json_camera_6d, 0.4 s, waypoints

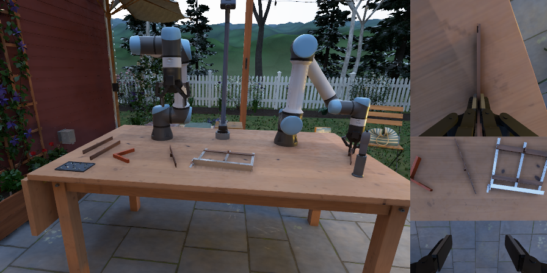R -135 -138 979, 0 96 28, 99 4 -11, 85. L 843 77 1321, -2 96 29, 85 17 -50, 4. Camera 470, 1 -96 -28
{"right": {"position": [-0.135, -0.138, 0.979], "rotation": [0.115, -0.281, 0.953, 0.993, 0.036, -0.109], "gripper": 0.085}, "left": {"position": [0.843, 0.077, 1.321], "rotation": [0.524, -0.241, 0.817, 0.852, 0.167, -0.497], "gripper": 0.004}}

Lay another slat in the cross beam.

{"right": {"position": [-0.135, -0.138, 0.979], "rotation": [0.115, -0.281, 0.953, 0.993, 0.036, -0.109], "gripper": 0.085}, "left": {"position": [0.693, 0.092, 1.265], "rotation": [0.093, -0.292, 0.952, 0.996, 0.040, -0.085], "gripper": 0.000}}
